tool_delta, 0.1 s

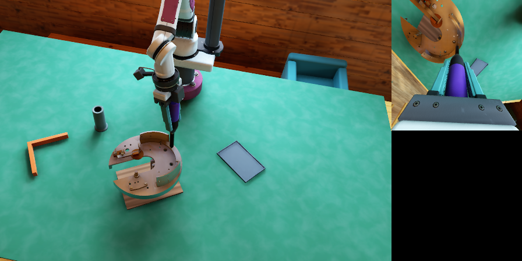R -6 801 681, 14 99 -8, 50 -1 86, 35. Camera 1042, 6 77 63, 100 -7 0

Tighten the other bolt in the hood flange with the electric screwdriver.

R500500503500500500465
